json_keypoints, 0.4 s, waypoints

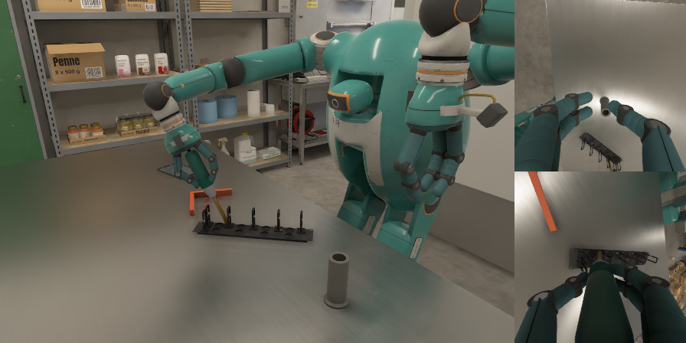R 542 -106 898, -31 30 -90, -80 43 42, 26, tips 0 -23 145, 12 21 146, -12 21 147. L 425 433 1041, 0 0 -100, 100 0 0, 22, tips 0 20 145, 12 -19 147, -12 -18 146. Base. Camera 883 732 1259, -48 -80 -36, -85 52 -2
{"right": {"points": [579.3, -142.2, 1005.9, 560.8, -116.3, 887.8, 523.7, -96.2, 907.2], "thumb": [0.0, -22.5, 144.8], "index": [11.5, 21.3, 146.2], "middle": [-11.5, 20.8, 146.5]}, "left": {"points": [424.5, 433.4, 1161.4, 445.7, 433.3, 1041.5, 403.9, 433.3, 1041.4], "thumb": [0.0, 20.3, 145.0], "index": [11.5, -18.8, 146.6], "middle": [-11.5, -18.4, 146.2]}, "base": [0.0, 0.0, 0.000]}

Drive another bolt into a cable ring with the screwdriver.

{"right": {"points": [585.6, -148.6, 1012.0, 561.2, -119.5, 897.1, 536.3, -106.0, 910.1], "thumb": [0.0, 4.3, 133.3], "index": [11.5, -1.5, 137.1], "middle": [-11.5, -1.4, 137.4]}, "left": {"points": [424.3, 433.3, 1161.1, 445.5, 433.3, 1041.1, 403.6, 433.2, 1041.0], "thumb": [0.0, 19.5, 145.0], "index": [11.5, -18.6, 146.5], "middle": [-11.5, -18.5, 146.2]}, "base": [0.0, 0.1, 0.000]}
